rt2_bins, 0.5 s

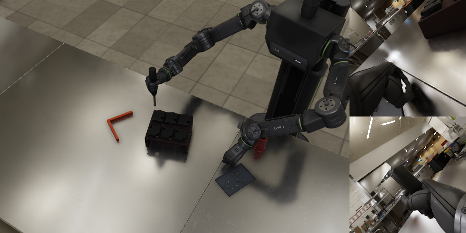R 712 -260 304, 64 76 7, 75 -64 13, 0, tips 29 53 86, 16 30 60, 5 29 60, -7 25 56, -18 24 54. L 593 77 11, -2 -9 -100, -98 18 0, 0, tips 14 -34 90, 16 -44 92, 5 -37 57, -8 -35 51, -18 -33 46. Base. Camera 1361 515 1326, -45 -46 -76, -71 71 0

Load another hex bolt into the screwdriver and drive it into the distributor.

0 128 128 128 128 128 128 255 128 128 128 128 128 128 128 128 128 128 128 128 128 128 128 121 122 128 128 129 202 255 128 128 128 128 128 128 128 128 128 128 128 128 128 128 128 128 128 128
